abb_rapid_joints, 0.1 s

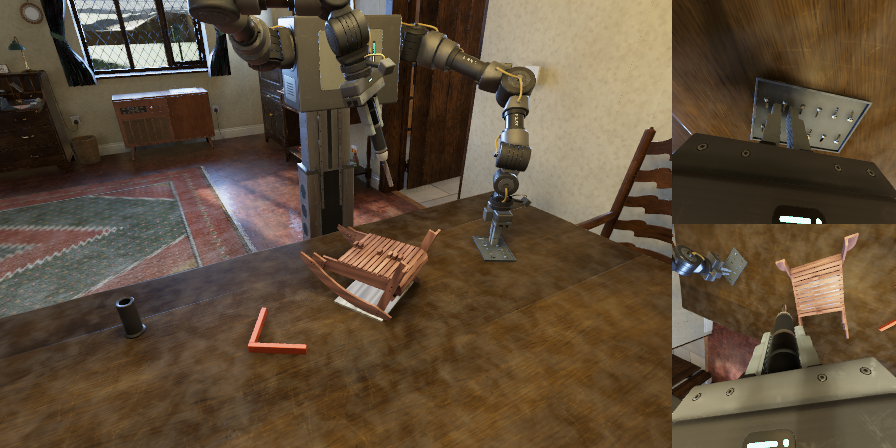R joints 112 30 -99 110 -66 19 -37, 502 -118 444, 3 32 -95, 54 -80 -25, 31. L joints 70 34 -123 74 -44 -5 15, 499 347 15, 0 0 -100, 88 -47 0, 10. Torso joints 871. Base. Camera 1287 -552 657, -81 34 -47, 40 92 -2
T_ROB_R: MoveAbsJ [112.0,30.3,-99.2,110.3,-65.7,18.9,-36.8], vmax, fine, tool0;
T_ROB_R: g_MoveTo 30.7;
T_ROB_L: MoveAbsJ [70.4,33.9,-122.8,74.0,-43.8,-4.8,15.1], vmax, fine, tool0;
T_ROB_L: g_MoveTo 9.8;
Set_torso [870.5];
Set_base [0.0,0.0,0.0];

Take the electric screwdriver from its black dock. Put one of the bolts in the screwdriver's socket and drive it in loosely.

T_ROB_R: MoveAbsJ [112.5,25.1,-97.6,108.6,-63.9,18.8,-30.4], vmax, fine, tool0;
T_ROB_R: g_MoveTo 0.0;
T_ROB_L: MoveAbsJ [70.4,33.9,-122.8,73.9,-43.7,-4.9,15.1], vmax, fine, tool0;
